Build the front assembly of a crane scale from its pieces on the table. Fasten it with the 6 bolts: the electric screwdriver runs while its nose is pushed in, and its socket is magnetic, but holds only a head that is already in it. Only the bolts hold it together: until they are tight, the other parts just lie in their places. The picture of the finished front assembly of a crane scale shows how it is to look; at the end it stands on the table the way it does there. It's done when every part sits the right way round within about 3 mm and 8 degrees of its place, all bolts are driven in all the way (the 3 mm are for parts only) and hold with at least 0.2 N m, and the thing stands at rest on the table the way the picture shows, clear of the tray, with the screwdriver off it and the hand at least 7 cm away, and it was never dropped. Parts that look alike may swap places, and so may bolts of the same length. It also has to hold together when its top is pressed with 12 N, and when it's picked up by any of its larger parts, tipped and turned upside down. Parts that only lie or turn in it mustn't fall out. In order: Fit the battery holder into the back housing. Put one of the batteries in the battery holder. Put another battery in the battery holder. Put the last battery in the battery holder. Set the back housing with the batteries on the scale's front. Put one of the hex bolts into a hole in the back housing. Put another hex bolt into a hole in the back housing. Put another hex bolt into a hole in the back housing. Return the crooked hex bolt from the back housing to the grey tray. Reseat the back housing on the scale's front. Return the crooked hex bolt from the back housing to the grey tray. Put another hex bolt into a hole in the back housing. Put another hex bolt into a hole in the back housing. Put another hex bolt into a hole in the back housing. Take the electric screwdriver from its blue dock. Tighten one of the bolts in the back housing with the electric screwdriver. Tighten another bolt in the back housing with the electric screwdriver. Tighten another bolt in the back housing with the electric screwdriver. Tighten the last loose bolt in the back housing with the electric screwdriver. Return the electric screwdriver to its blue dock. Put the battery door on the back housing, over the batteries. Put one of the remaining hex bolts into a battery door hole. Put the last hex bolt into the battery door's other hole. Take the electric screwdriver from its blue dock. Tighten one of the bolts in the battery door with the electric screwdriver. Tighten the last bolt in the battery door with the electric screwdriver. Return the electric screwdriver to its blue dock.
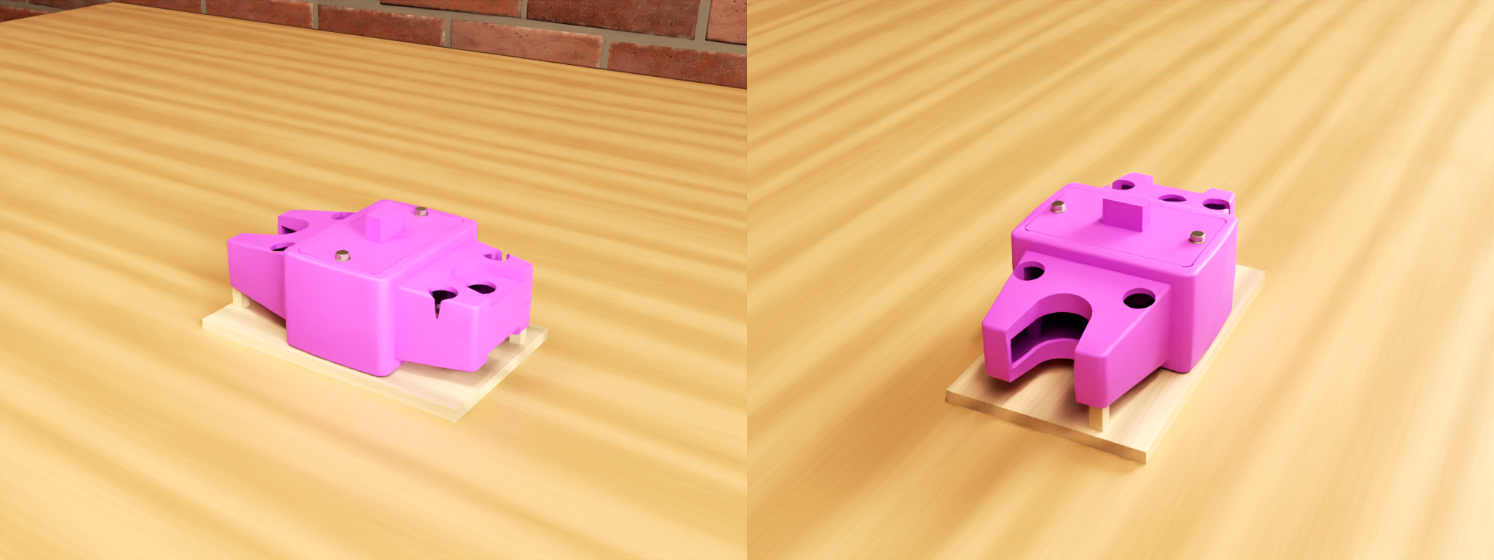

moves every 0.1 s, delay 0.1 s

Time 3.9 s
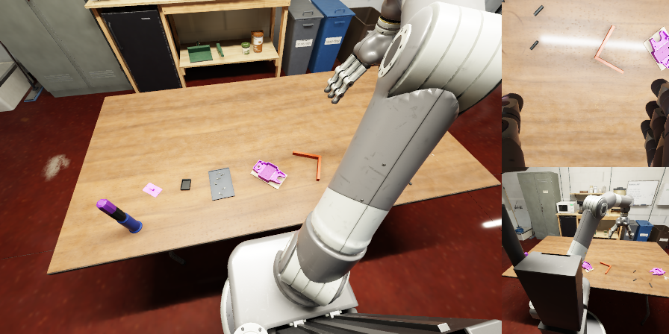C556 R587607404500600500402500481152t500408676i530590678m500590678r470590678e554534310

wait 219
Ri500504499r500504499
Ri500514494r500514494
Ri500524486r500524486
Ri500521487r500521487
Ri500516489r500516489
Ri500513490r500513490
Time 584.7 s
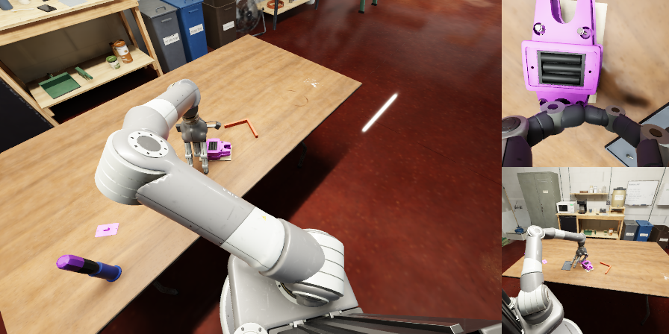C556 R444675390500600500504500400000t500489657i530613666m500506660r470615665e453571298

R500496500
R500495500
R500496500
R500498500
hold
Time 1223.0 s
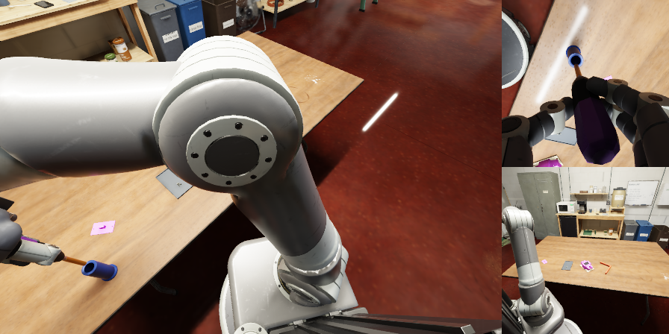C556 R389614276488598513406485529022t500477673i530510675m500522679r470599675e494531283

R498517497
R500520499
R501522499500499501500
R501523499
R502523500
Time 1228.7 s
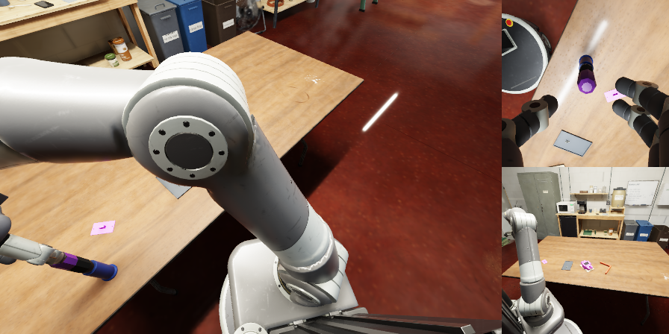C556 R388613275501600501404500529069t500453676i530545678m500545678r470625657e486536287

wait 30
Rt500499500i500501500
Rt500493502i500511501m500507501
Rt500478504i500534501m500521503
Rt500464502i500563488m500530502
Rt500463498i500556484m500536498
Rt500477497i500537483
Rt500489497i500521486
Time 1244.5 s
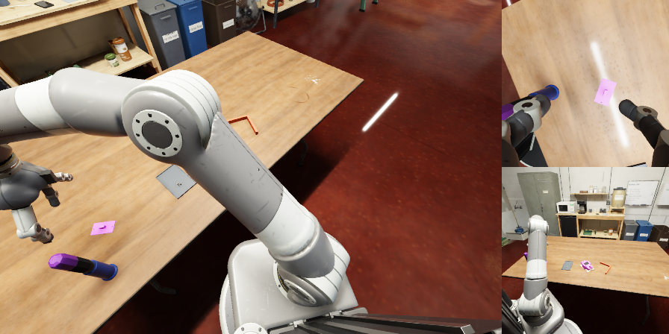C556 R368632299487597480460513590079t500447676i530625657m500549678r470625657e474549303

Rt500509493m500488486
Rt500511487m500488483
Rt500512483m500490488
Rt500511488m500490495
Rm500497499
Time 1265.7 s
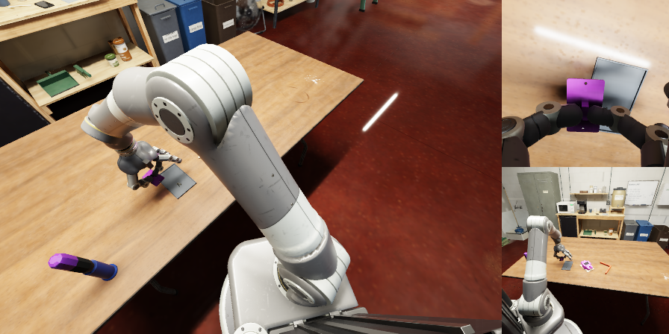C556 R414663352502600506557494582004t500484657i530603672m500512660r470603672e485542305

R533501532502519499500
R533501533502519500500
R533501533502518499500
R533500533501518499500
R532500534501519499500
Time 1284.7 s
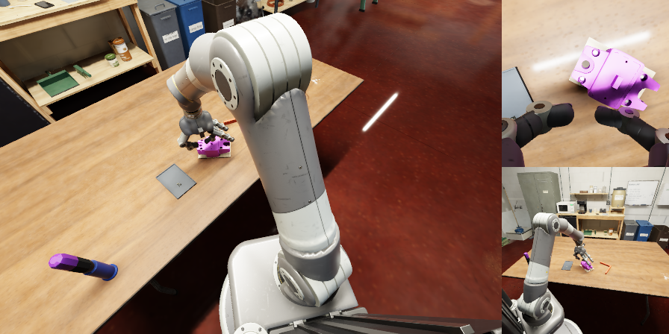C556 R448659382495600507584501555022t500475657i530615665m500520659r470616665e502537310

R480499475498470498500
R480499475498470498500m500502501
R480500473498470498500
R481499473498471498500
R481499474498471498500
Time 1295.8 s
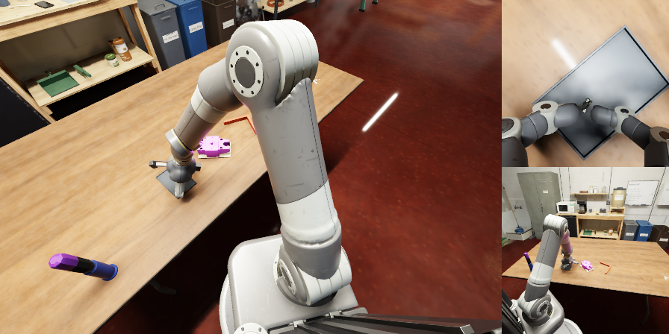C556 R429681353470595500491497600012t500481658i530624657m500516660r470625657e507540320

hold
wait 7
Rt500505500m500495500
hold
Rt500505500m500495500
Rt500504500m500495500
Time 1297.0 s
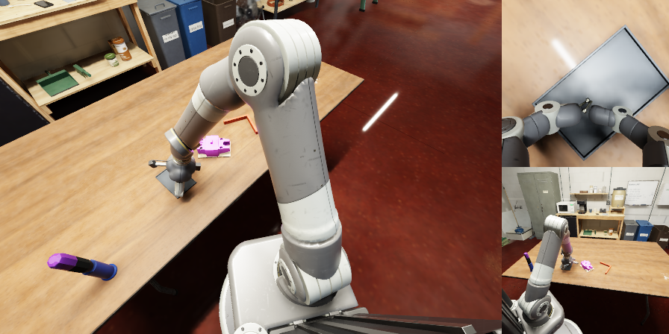C556 R429681353470595500491497600005t500484658i530624657m500513660r470625657e507540320

Rt500504500m500495500
Rt500504500
Rt500500499i500499501m500498498
Rt500501498i500494505m500496497r500496503
Ri500493506r500493506
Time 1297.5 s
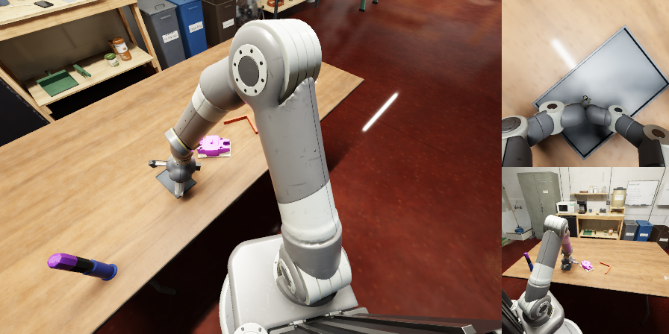C556 R429681353470595500491497600000t500488659i530624657m500510661r470625657e507540320

Rt500503499i500492506m500495498r500493506
Ri500492506r500492506
Ri500492506r500493505
Rt500503498i500492505r500494505
Ri500493504r500492506
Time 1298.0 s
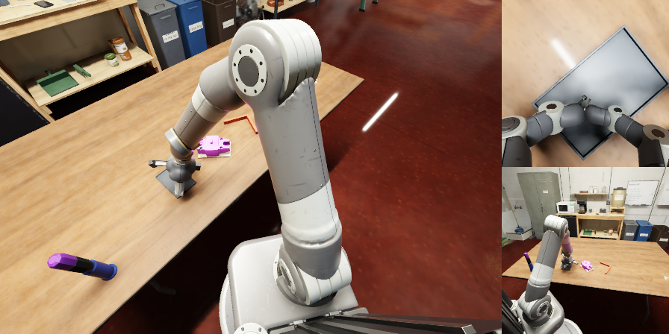C556 R429681353470595501491496599000t500487658i530612667m500509661r470617663e507540319

Ri500495503r500493505
Rr500497502
Rr500496503
Rr500494504
R500500500r500494504
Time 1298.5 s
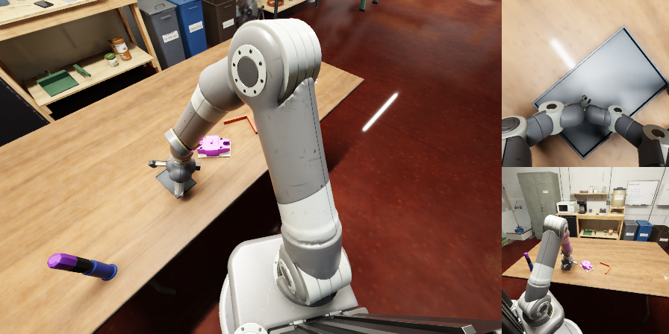C556 R429681353470595501491496599000t500487658i530606671m500509661r470617664e507540319

R500498500
R500497499r500493505
R500497500r500493505
R500497500
R500497500
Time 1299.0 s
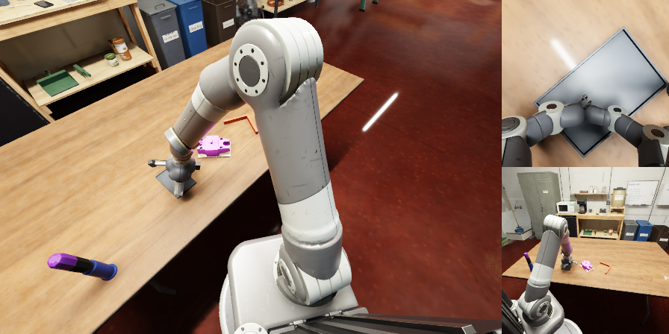C556 R429679353470595501491496599000t500487658i530605671m500508660r470611668e507539319

R500498500r500498501
R500497501
R500497500r500499500
R500497500r500498501
Rr500497501
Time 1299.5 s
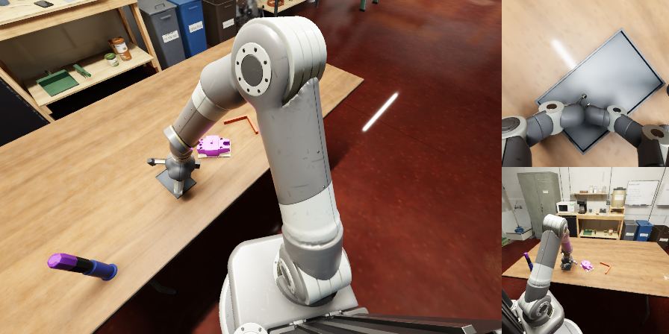C556 R429678353470595500491497600000t500487658i530605671m500508660r470607670e508539318

Rr500498501
hold
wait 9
R500498500m500497499
R501490502i500502499m500498499r500502499
R502479504i500504498r500504498
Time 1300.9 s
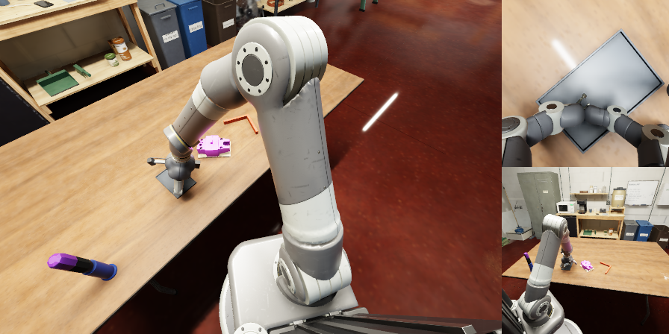C556 R429678353470595500491497600000t500487658i530605671m500508660r470605671e508539318

R505468508t500502499i500505497r500505497
R507462513500499499500i500505497m500499500r500505497
R512469524499496496500i500505497r500505497
R516480534498494494500i500504497r500504497
R518492540498492492500t500501499i500503498r500503497
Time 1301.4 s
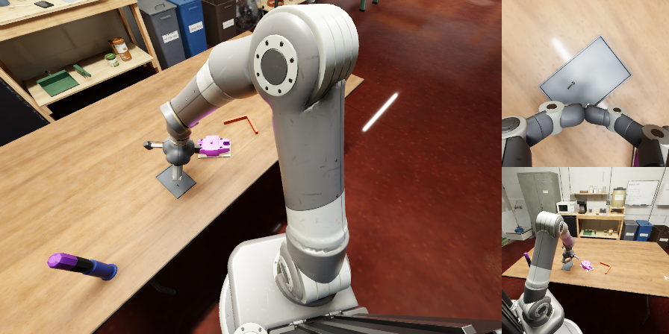C556 R433660362473596499487497599000t500487658i530613666m500509660r470613666e515535314

R519500542499491491500i500502498r500503498
R520503542499491490500i500502498r500503498
R521503543500492490500m500498499
R521503543500492491500i500502499
R520504540500492491500r500501499
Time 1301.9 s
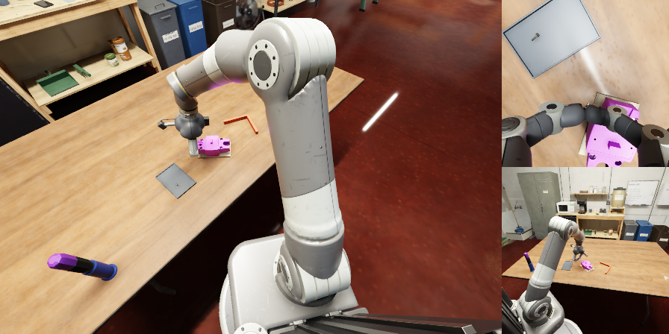C556 R443660383489599495472502596000t500487658i530616664m500508660r470616664e512542325

R517503534501493492500
R512501526501494494500i500502498
R507501518501496496500i500503497
R504502511501498497500
R502501504i500499501
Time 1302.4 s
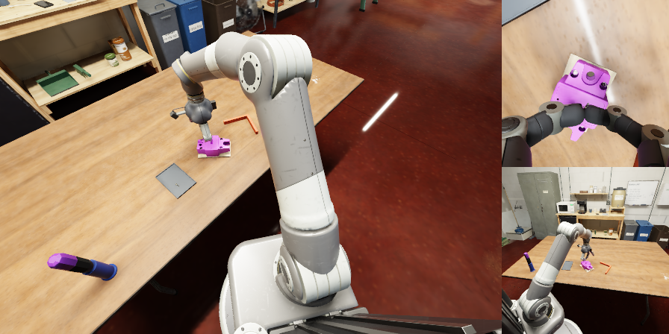C556 R452661401502600494461506592000t500487658i530619662m500508660r470617663e508551334

R501499501
hold
Ri500499500
Ri500501499
Ri500500499
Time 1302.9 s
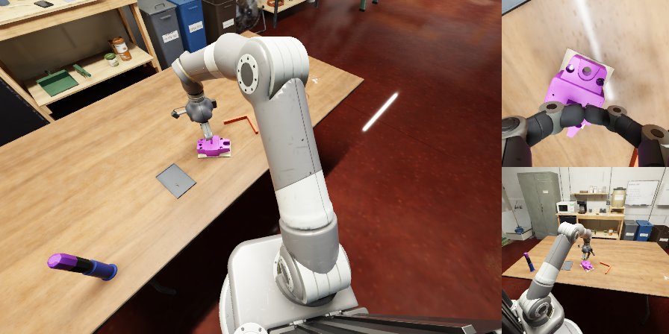C556 R452661401503600495461506592000t500487658i530617663m500508660r470617663e508551334

hold
hold
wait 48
R503501503499499500500
R507502507498499499500
R510504509497500499500
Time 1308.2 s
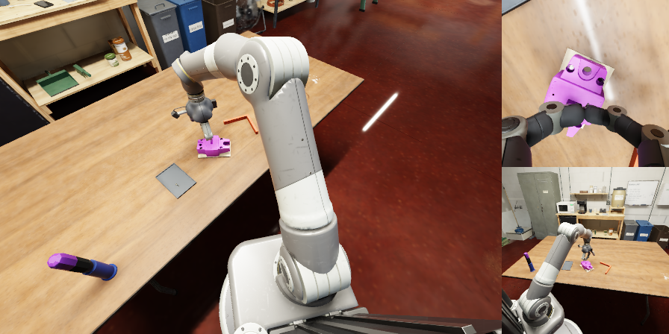C556 R453661402503600494460507591000t500487658i530617662m500508660r470617663e508553336

R509506507497500499500
R506507505498500499500
R502507502
R501505501
hold
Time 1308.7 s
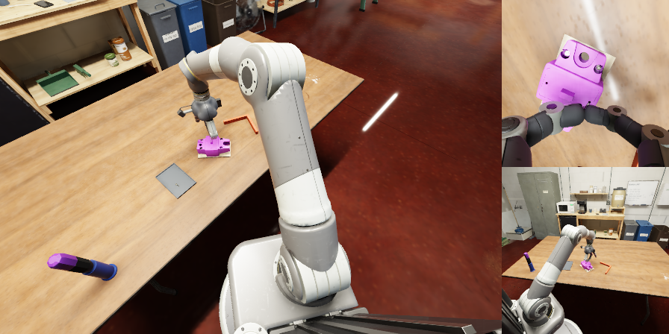C556 R457665405505599490461511591000t500487658i530617662m500508660r470617663e508556339

hold
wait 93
R500500500
R500502500
R500504500
R500503500
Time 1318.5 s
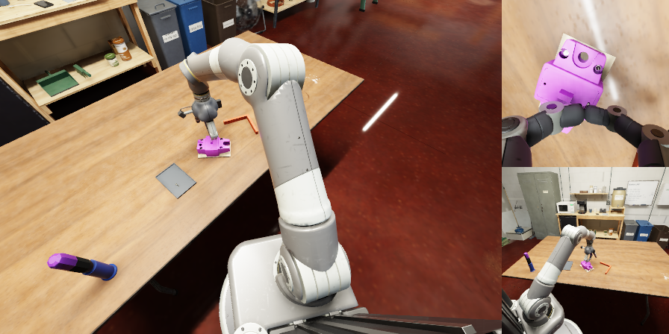C556 R457666405505599490461511591000t500487658i530617662m500508660r470617663e508556339

hold
hold
hold
hold
hold
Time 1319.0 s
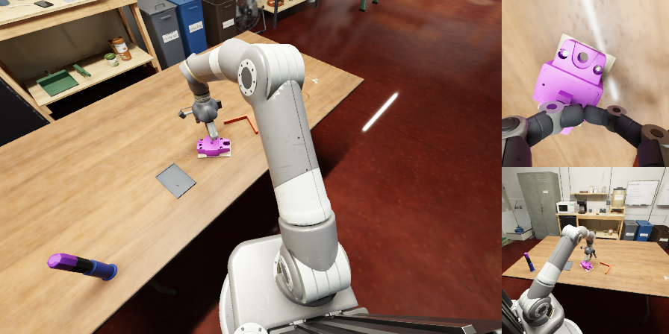C556 R457666405505599490461511591000t500487658i530617662m500508660r470617663e508556339

hold
hold
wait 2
R500500501498500499500
R499500502494500497500
R499501503490500496500
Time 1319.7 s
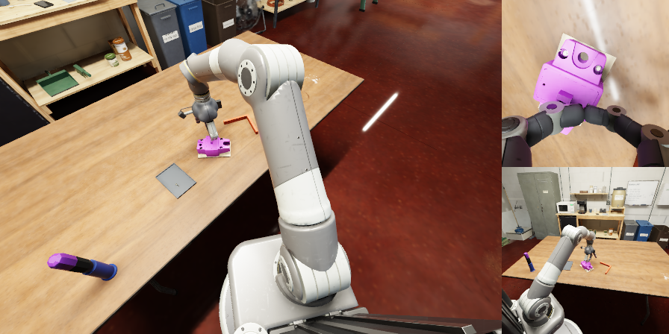C556 R457666406506599488461514591000t500487658i530617662m500508660r470617663e506559341

R500501503489500495500
R500501502490500495500
R499501502490500496500
R499501501492500497500
R500502500496500498500
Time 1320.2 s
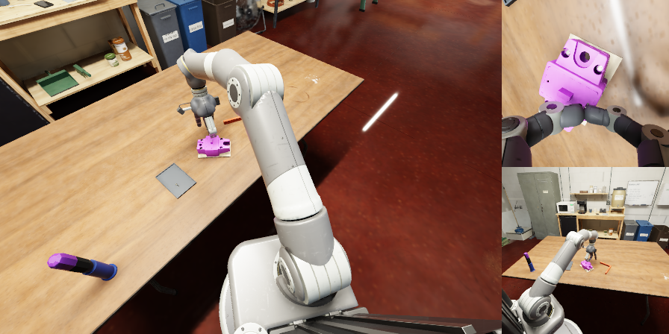C556 R457666406513595470463532587000t500487658i530617662m500508660r470617663e500571348

hold
R501501500
hold
hold
R500500500
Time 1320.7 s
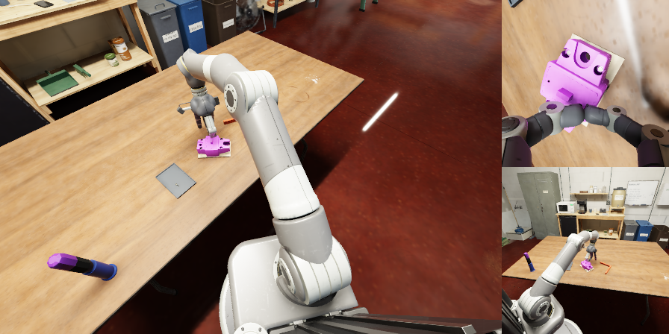C556 R457667406515593467463536586000t500487658i530617662m500508660r470617663e499574349

hold
hold
hold
hold
Rm500499500
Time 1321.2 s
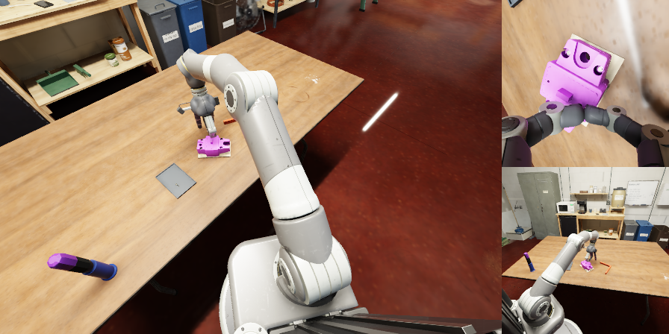C556 R456667406515593467463536586000t500487658i530617662m500508660r470617663e498574349

Rt500499500m500500501
Rt500498500m500503500
Rt500495500i500501499m500506500r500501499
Ri500503498m500507499r500504497
Ri500505497m500505500r500505496
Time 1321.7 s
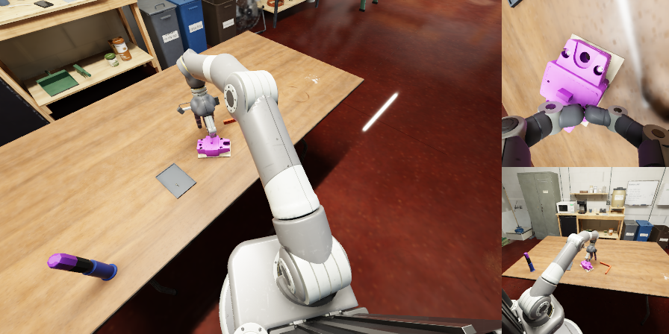C556 R457667406515593467463536586001t500486658i530618662m500510660r470617663e498574349

Ri500504497r500505496
Ri500503498
R500497500501500501500t500493500i500502498m500508500r500503498
R501491500502500502500
R504488500506501505500t500494500e519476492
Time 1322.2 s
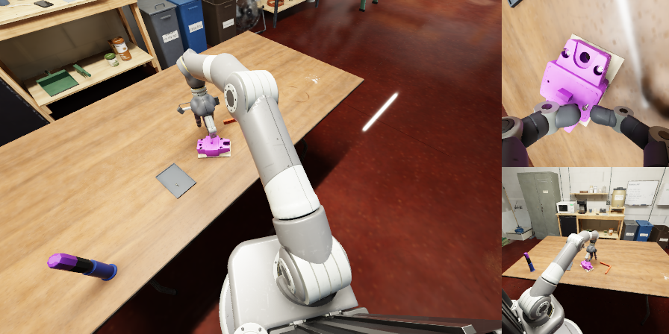C556 R457666406514594468463535586016t500480658i530624658m500519660r470624657e500572348

R505489500511501511500
R505491500514501514500
R504492499514501514500i500503497
R503494499511501511500
R503495500508501508500
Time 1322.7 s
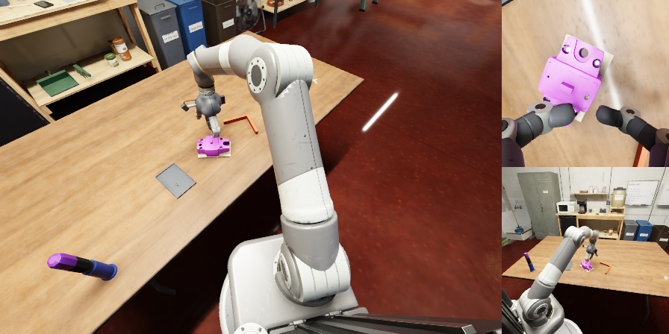C556 R458662407496599486460511591024t500476657i530620661m500523660r470625657e514555340

R502497500504501505500i500503497
hold
Ri500503497
Ri500503497
Ri500503497
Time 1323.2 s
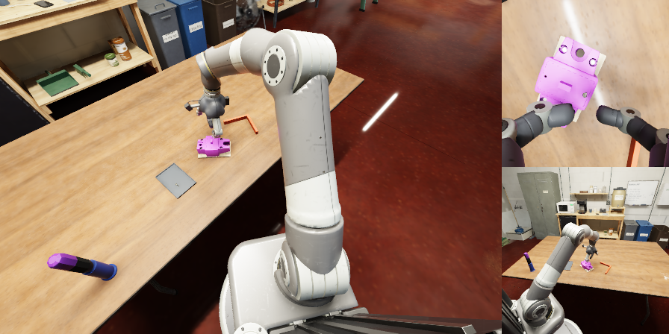C556 R459660407488599494460501592024t500475657i530616664m500523660r470625657e519550336

hold
Ri500505496
Ri500506495
hold
Ri500505496
Ri500505496
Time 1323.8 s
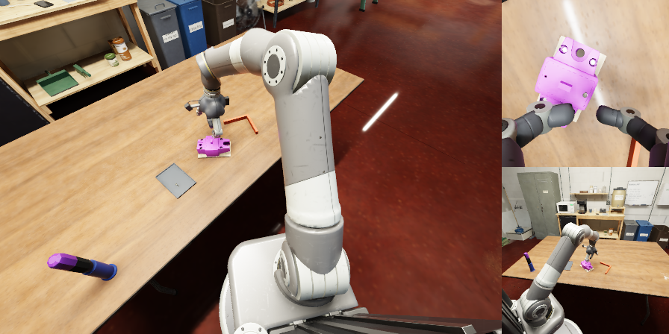C556 R459660407488599494460501592024t500475657i530619662m500523660r470625657e519550336

Ri500505496
Ri500504496
hold
Ri500503497
Ri500505496
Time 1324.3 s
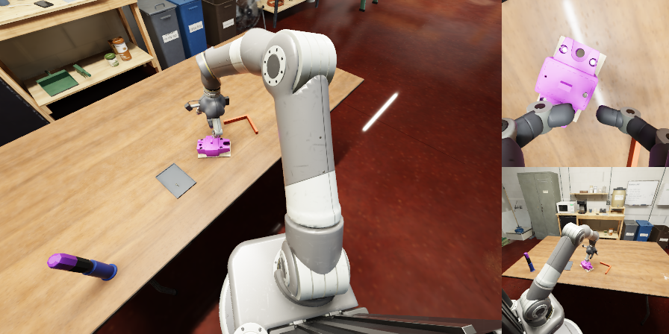C556 R459660407488599494460501592024t500475657i530621660m500523660r470625657e519550336

hold
Ri500502498
hold
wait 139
R498499498501502500500
R495499493501508499500
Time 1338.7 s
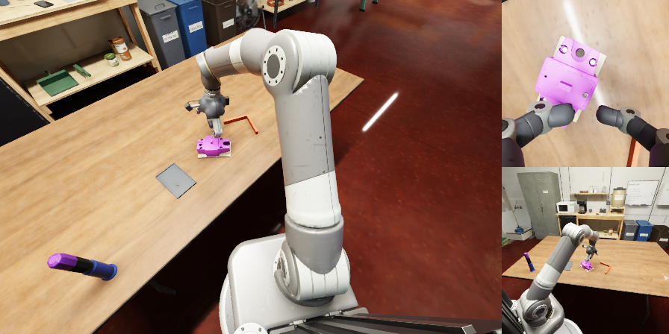C556 R459660407488599494461501592024t500475657i530624657m500523660r470625657e519550336

R491499485500515499500
R487499478500521499500
R485499474501525498500
R483500472501528497500
R482500472500529498500
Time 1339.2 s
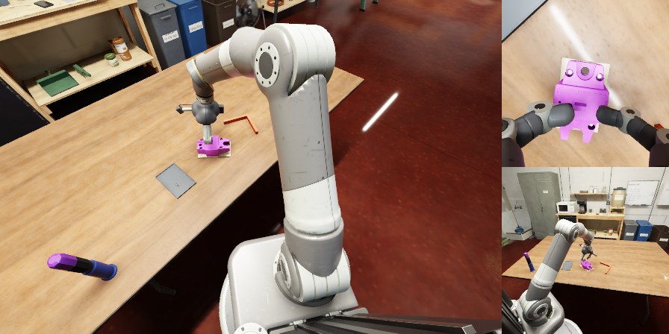C556 R452660396490599500497500600024t500475657i530624657m500523660r470625657e512543326

R481499472499529498500e486491482
R481498472499529498500
R481498473499529498500
R481499472499529498500
R481499473499529498500
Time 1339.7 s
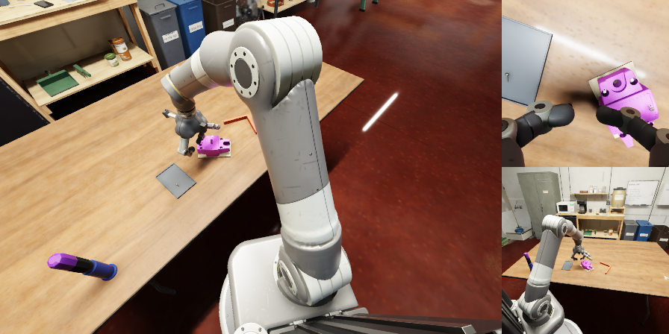C556 R444659381494600503547501588024t500475657i530624657m500523660r470625657e506539317

R482499472498528498500
R483499472498528498500
R483500472498529498500
R482501472498529499500
R482507473498527499500
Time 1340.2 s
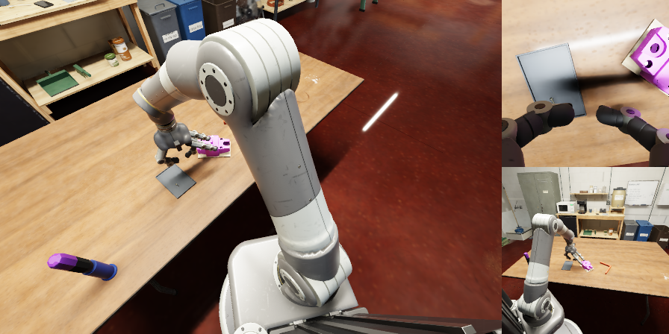C556 R433659363499600502590500544024t500475657i530624657m500523660r470625657e496538307

R484519475498522499500
R488528481499515500500
R493530489500507500500
R496524495
R498517497
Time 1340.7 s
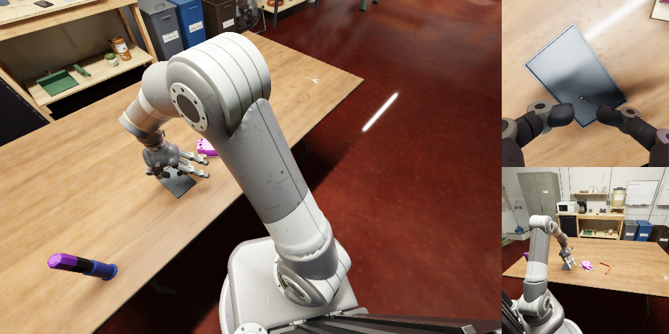C556 R426671352501600500599499515024t500475657i530624657m500523660r470625657e487542307

R500509498
R500503499
hold
R500500500
hold
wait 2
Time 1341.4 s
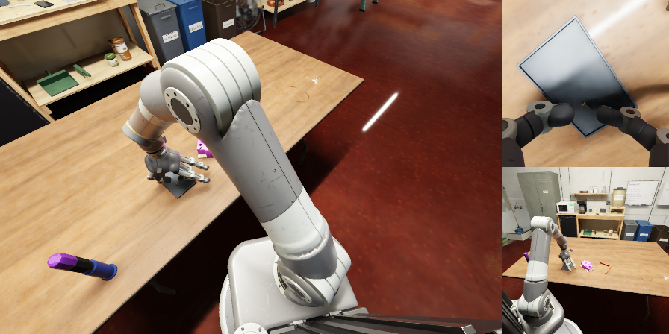C556 R425675352500600500599500516024t500475657i530624657m500523660r470625657e487543308

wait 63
Rt500501500m500498500
R500501500496499499500t500505500m500495500
R500503500492496498500m500495500
R500506501488493496500m500496500
R501507500484491494500t500499500m500499499e492525530
R500507499485492494500t500501499i500495504m500496498r500497503
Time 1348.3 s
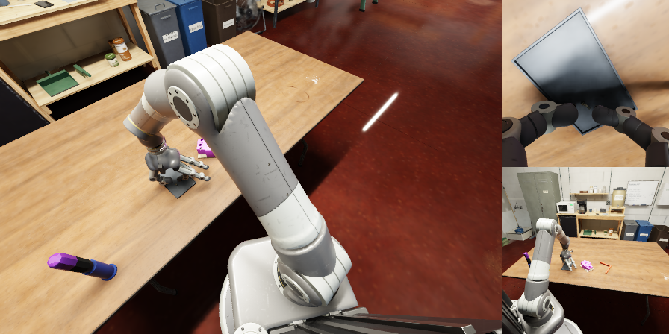C556 R426676351506599486597497524015t500480658i530624657m500518660r470625657e485547314

R501507499488493495500i500493506r500494505
R500505498492496497500i500492506r500493506
R500505500t500502500i500492506m500498500r500493506
R500504500499499499500i500492506r500493505
Rt500501501i500500501m500503502r500500499
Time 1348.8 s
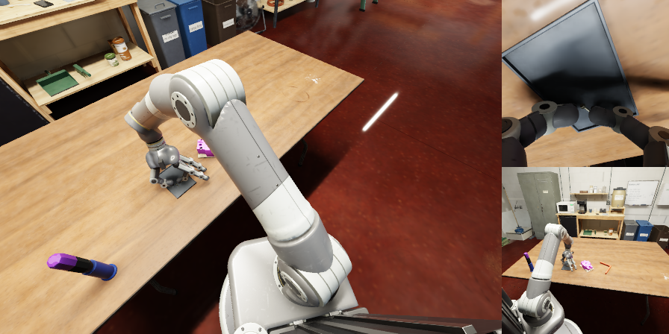C556 R426679351515595472594495533009t500481657i530614666m500514658r470615665e480557323

R499500500500500500500i500512491r500508493
Ri500513489r500511491
Ri500509492
Ri500502498
hold
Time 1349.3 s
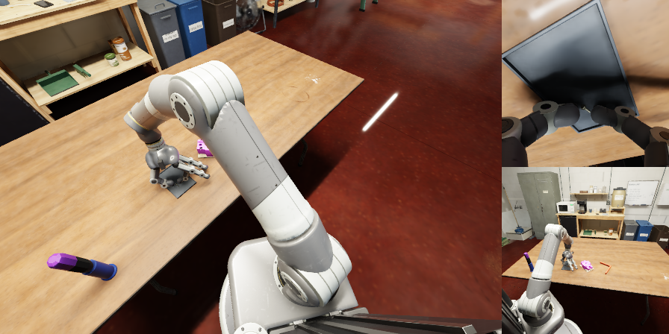C556 R426679351515595472594495533012t500481658i530624657m500517660r470625657e480557323

R501500500
hold
hold
hold
hold
hold
hold
hold
R500501499
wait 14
R500501500
R500502500
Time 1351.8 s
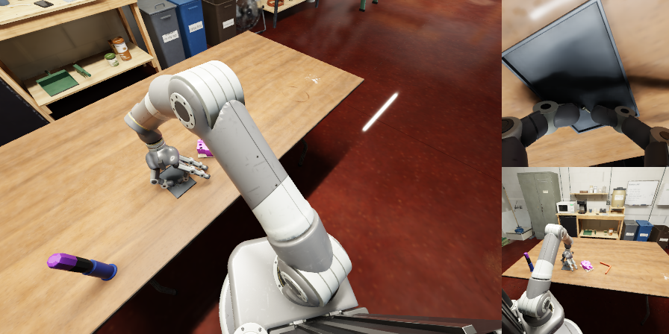C556 R426680350515595472594495533012t500481658i530624657m500517660r470625657e480557323

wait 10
R500501500
hold
hold
hold
hold
hold
hold
hold
hold
hold
Rt500500501m500499500
Rt500504501m500495500
hold
Rt500504500m500495500
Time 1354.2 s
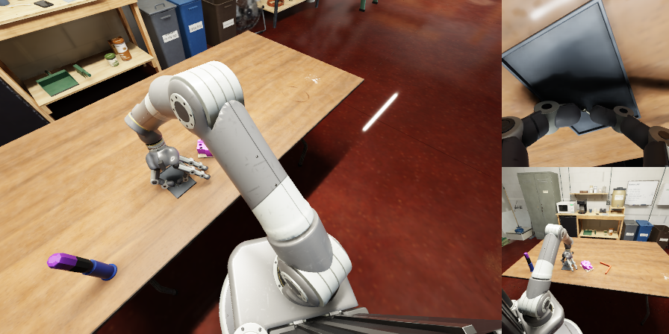C556 R426680351515595472594495533006t500484658i530624657m500513660r470625657e480558323

Rt500504500m500495500
Rt500504500m500495500
Rt500504500m500496500
Rt500499500m500498499
Rt500501498i500496504m500495497r500496504
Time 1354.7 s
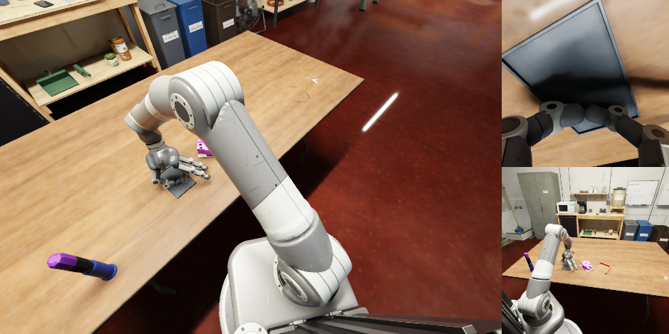C556 R426680351515595472594495533000t500487658i530624657m500510661r470625657e480557323

Ri500493506r500493506
Rt500502499i500493506r500493506
Ri500493505r500493505
Ri500493505r500493505
Ri500492506r500493505
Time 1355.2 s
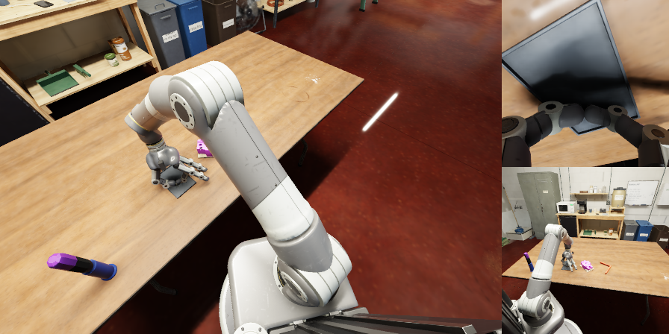C556 R426680351515595472594495533000t500486658i530618663m500509660r470615665e480558323

Ri500492506r500493505
Rr500494504
hold
hold
R500500500r500498501
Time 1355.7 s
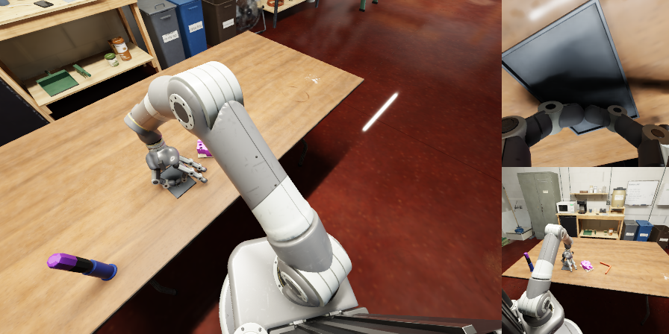C556 R426680351515595472594494533000t500486658i530616664m500509660r470607670e480558323

R499499500
R499498500
R500497499t500503498
R500497499
R500497500i500496503
